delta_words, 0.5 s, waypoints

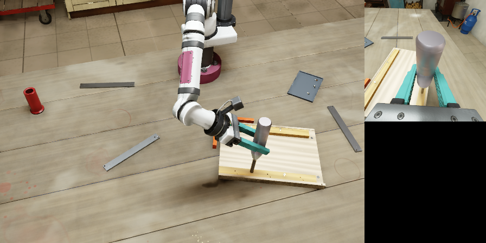R 218 750 599, 85 53 0, 0 0 -100, 36. Camera 1668, 0 74 67, 100 0 0

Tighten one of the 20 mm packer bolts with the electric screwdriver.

R down 2 tipaway 0 close 36
